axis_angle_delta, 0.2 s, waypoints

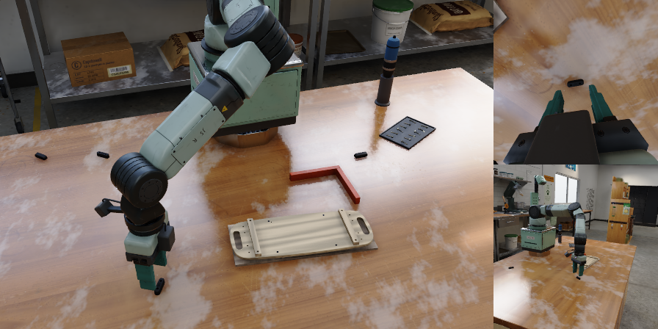R 501 -335 806, -1 0 -100, 87 -49 -1, 50. Camera 1178 -361 1541, -77 24 -59, 30 95 0

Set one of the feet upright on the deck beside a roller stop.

position: 0.0 0.0 -0.6; rotation: -0.95 0.27 0.15 0.5
